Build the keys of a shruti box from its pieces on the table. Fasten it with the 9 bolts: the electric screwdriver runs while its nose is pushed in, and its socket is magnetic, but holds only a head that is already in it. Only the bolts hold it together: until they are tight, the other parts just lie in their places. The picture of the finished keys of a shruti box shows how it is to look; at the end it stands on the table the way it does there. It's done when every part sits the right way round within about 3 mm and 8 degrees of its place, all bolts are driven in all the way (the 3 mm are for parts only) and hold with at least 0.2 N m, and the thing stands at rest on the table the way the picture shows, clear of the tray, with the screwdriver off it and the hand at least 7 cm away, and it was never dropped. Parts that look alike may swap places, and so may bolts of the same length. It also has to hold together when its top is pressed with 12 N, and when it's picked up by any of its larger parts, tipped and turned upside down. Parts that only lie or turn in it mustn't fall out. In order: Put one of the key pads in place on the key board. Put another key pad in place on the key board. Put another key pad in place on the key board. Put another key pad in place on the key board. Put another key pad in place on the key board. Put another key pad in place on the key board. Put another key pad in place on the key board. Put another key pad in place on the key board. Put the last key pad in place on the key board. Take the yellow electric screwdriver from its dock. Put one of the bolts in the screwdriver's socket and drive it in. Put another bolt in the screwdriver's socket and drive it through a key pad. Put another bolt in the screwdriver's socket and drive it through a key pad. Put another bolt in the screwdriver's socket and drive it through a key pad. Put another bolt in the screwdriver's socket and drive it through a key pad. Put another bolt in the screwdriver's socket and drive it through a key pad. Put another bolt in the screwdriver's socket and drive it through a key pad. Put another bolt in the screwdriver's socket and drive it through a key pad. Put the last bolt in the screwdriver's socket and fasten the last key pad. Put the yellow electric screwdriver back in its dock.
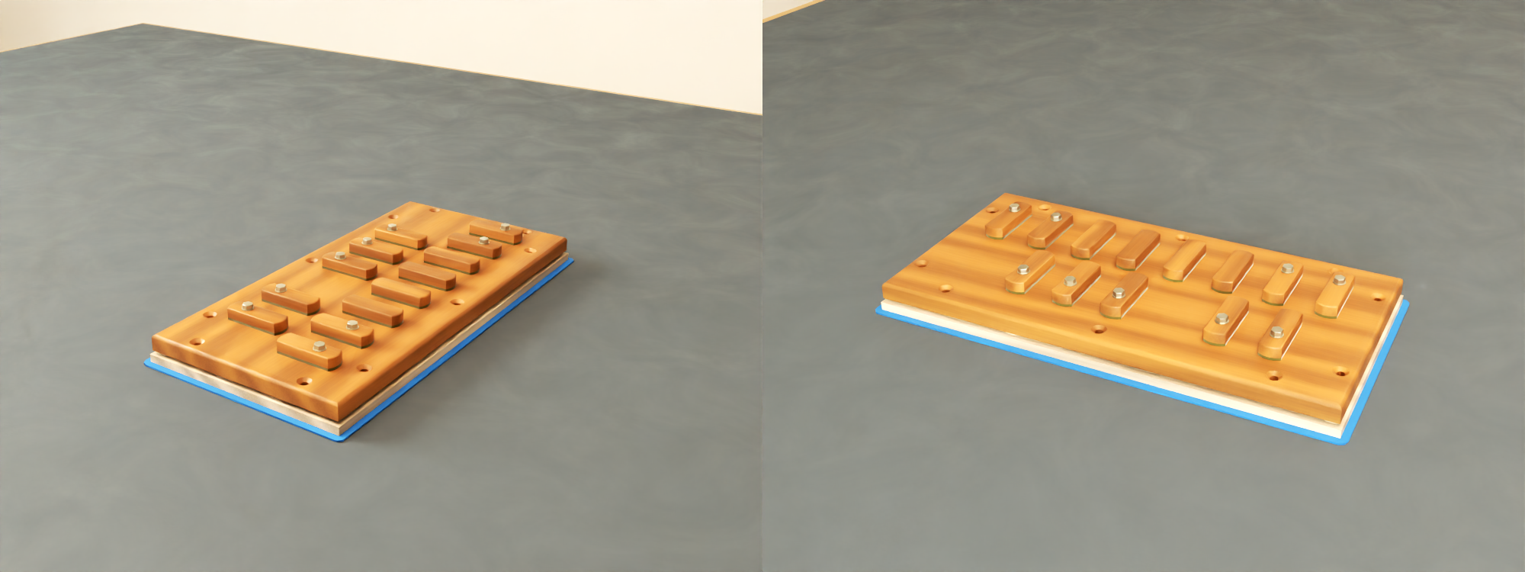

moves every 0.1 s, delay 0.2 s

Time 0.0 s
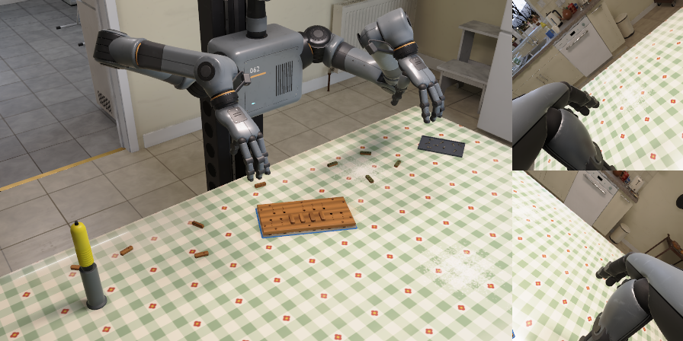C533 R491665515500600499558499419096t517487622i529606624m506607625r482607621e403622588 L600658566500600499442501581096t517513622i529394623m506393625r482393621e608672646

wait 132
R500499500 L500499500
R500494500e500494500 L500494500
R500486500e500485500 L500486500e500486500
R500478500e500477500 L500478501e500478500
R500475501e500474500 L500475501e500475501
R500475501e500474500 L500475500e500475501
R500480500e499478500 L500480500
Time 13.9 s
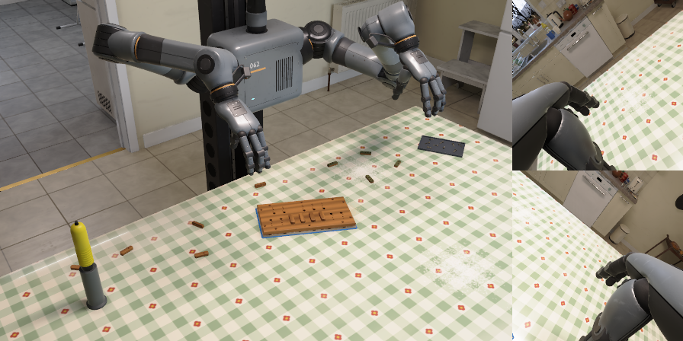C533 R491658515500600499558499419096t517487622i529606624m506607625r482607621e404614588 L600651566500600499442501581096t517513622i529394623m506393625r482393621e608663646

R500487500 L500487500
R500495500
hold
hold
hold
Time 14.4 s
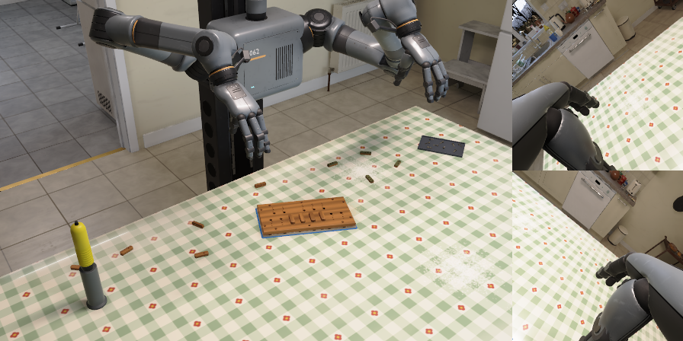C533 R491651515500600499558499419096t517487622i529606623m506607625r482607621e403609588 L600644566500600499442501581096t517513622i529394623m506393625r482393621e608657646

hold
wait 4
B500500502
R504500500500499500500 L503500503500499500500 B498500510
R513500501500498500500 L509500510500498500500 B496500524
R524499502500496500500 L517499519500496500500 B493500540
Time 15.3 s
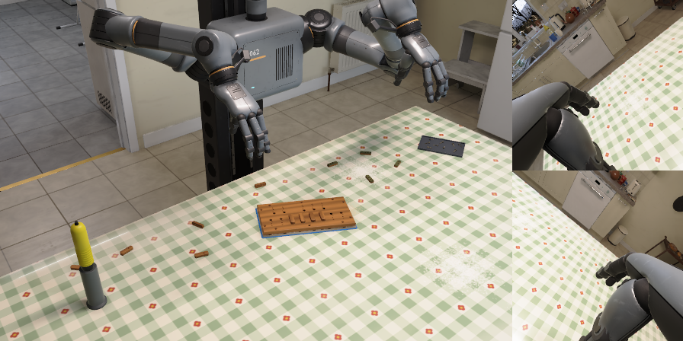C533 R491651515500600499558499419096t517487622i529606623m506607625r482607621e404609587 L600644566500600499441501581096t517513622i529394623m506393625r482393621e609657648

R533499504500494500500e511530463 L521499525500494500500 B491500552
R534500506500494500500 L521500526500494500500 B489499562
R528499507499495500500 L515500523500495500500e507500522 B488499569
R521499507499496500500 L510500520500496500500 B488499573
R514499507500497500500e514509489 L506499515500497500500e504497515 B487499575
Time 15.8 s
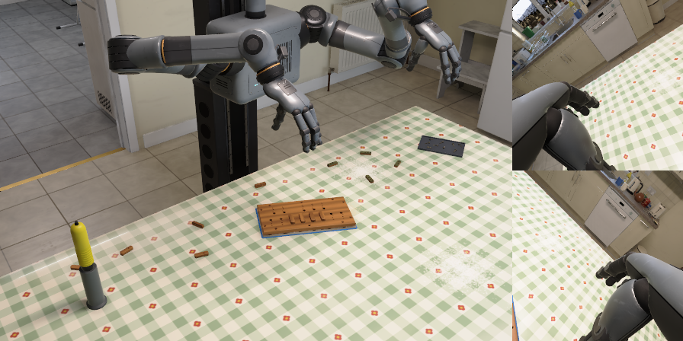C533 R529651524500600500577500436096t517487622i529606623m506607625r482607621e428623560 L621644602501600499422501563096t517513622i529394623m506393625r482393621e610659685

R509500504500498500500 L503500509500498500500 B487499575
B487499572
R497500498 L498499498 B488499566
R490500494500502500500 L497499490500502500500 B490499556
R484500490500503500500 L496499482500503500500e501501485 B492499545
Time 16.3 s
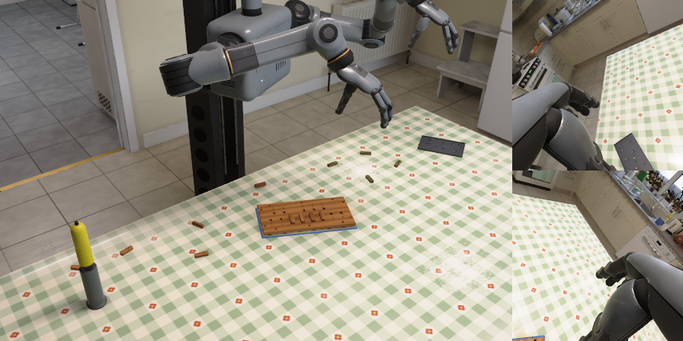C533 R568651548500600499593500464096t517487622i529606623m506607625r482607621e459626550 L631644651501600499407502536096t517513622i529394623m506393625r482393621e597658725

R481500485500504500500 L496500476500504500500 B494500533
R478500482500505500500 L496500472501505500500 B497500520
R475500480500506500500 L496500469501506500500e503498478 B497500507
R476500481501506500500 L495501470500506500500 B490500500
R480500486501504500500 L495500477500504500500 B476500498
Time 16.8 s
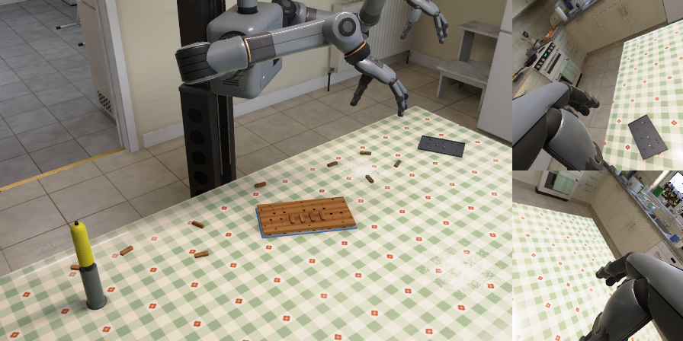C533 R572650555500600499595499470096t517487622i529606623m506607625r482607621e458615557 L629644661501600499405501530096t517513622i529394623m506393625r482393621e590657729

R485498494500502499500 L494497489500502499500 B462500500
Re495492508 L493496498499501499500 B451500500
B444500500
R499499501 B441500500
L501500500 B443500500
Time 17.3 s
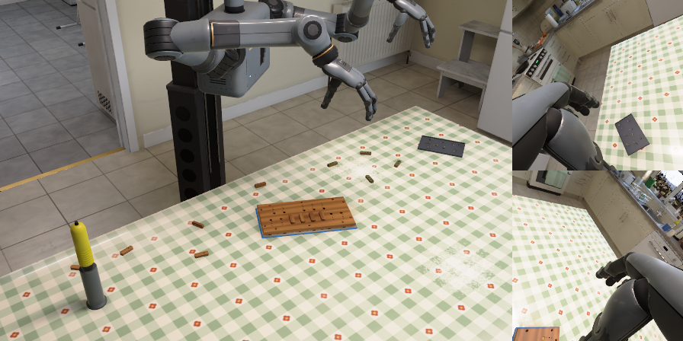C533 R548651556500600499593499464096t517487622i529606623m506607625r482607621e432608570 L611644659501600499406501535096t517513622i529394623m506393625r482393621e571657732

B449500500
B459500500
B473500500
B488500499
R503503496500501501500 L505503495 B500500493
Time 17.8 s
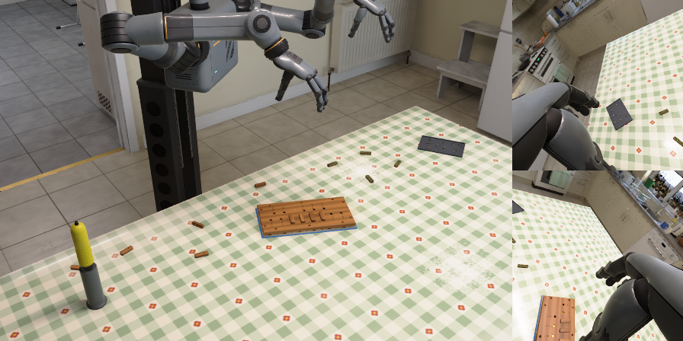C533 R522650566501600499593499465096t517487622i529606623m506607625r482607621e409608579 L585643669501600499406502535096t517513622i529394623m506393625r482393621e548657741

R497503492500502501500 L503503489500502501500 B507500482
R486501489500504500500 L497501481500504500500 B512500468
R475499486500505500500 L491499474500505500500 B516499454
R470499485500505500500 L489498470500506500500 B520499443
R473501486501505500500 L490500471500506500500 B523498435
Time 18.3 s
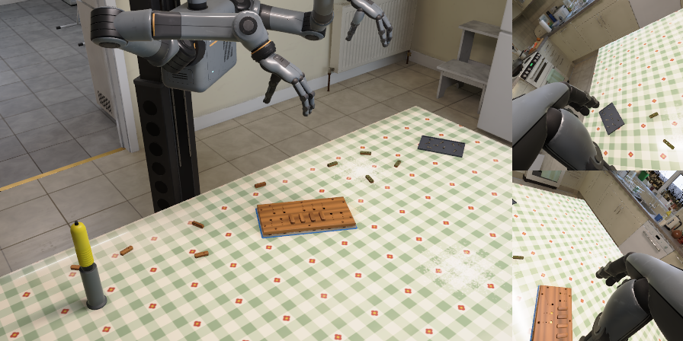C533 R512651557500600499589499455096t517487622i529606623m506607625r482607621e398603587 L585644653501600499410501545096t517513622i529394623m506393625r482393621e555656725

R479501491501505500500 L492501478500504499500 B526498430
R484501495500504500500 L494501484500503499500 B527498427
R489500498 L495500491500502500500 B527498427
R493499500e497502501 L496499496 B526498428
R499499500 L498499500 B524498433
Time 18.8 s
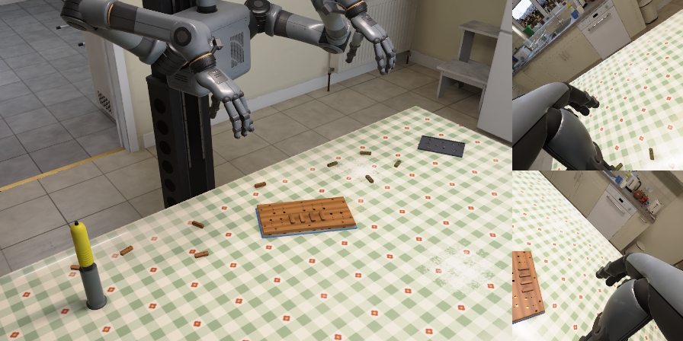C533 R473651534500600499569499427096t517487622i529606623m506607625r482607621e380599605 L574644599501600499431501572096t517513622i529394623m506393625r482393621e568654679

R506500500 L503500505 B521499441
R513500501500498501500 L509500511500498500500 B518499450
R519499501500496501500 L514499515500496500500 B514499461
R524499500500495500500 L517500517500495500500 B509499474
R528499499500495500500 L520500519499495500500 B504499488
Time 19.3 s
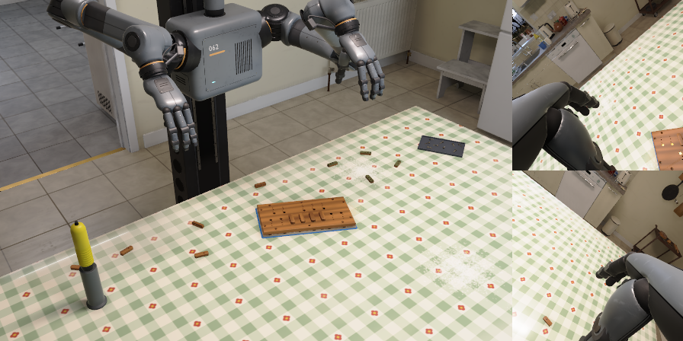C533 R448651524500600499552500415096t517487622i529606623m506607625r482607621e371601609 L560644567500600499447501585096t517513622i529394623m506393625r482393621e572655650

R530499500500495500500 L521499521500494500500
R527499501499495500500 L519499520500495500500
R517500501 L512500513500497500500
R507500500500498500500 L505500505
R502500500500499499500 L501499501
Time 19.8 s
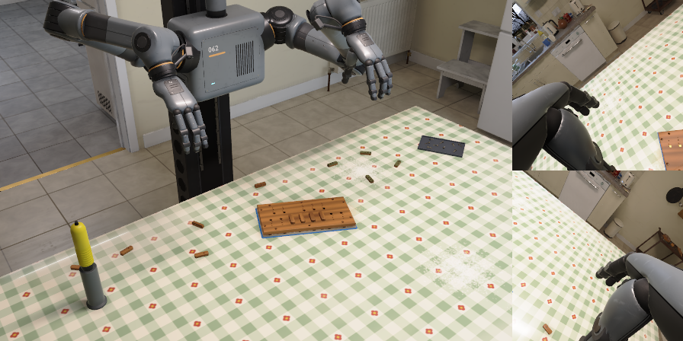C533 R458651522499600499557500418096t517487622i529606623m506607625r482607621e372608596 L568644572500600498442502582096t517513622i529394623m506393625r482393621e577657653

R500500500
L500500501
hold
R502500500 L501500501
R500500500 L500500500 B500500500
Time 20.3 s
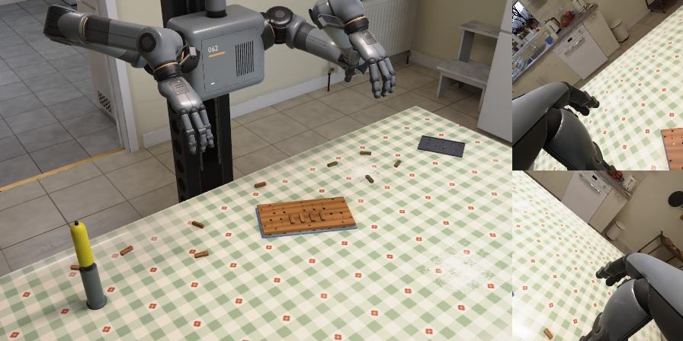C533 R459651522500600499558499418096t517487622i529606623m506607625r482607621e372608596 L568644573501600499442502581096t517513622i529394623m506393625r482393621e577657654

hold
hold
hold
hold
hold
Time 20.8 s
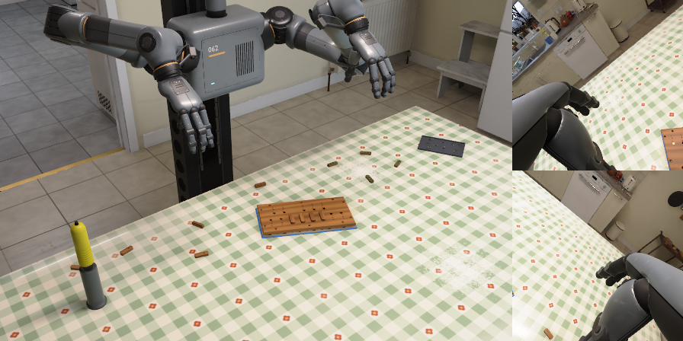C533 R459651522500600499558499418096t517487622i529606623m506607625r482607621e372608596 L568644573501600499442501581096t517513622i529394623m506393625r482393621e577657654

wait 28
Lm500508500r500502501
Lm500530495r502525501
Li500501500m500553475r505555485
Lm500553454r505560459
Lm500533457r503541446
hold
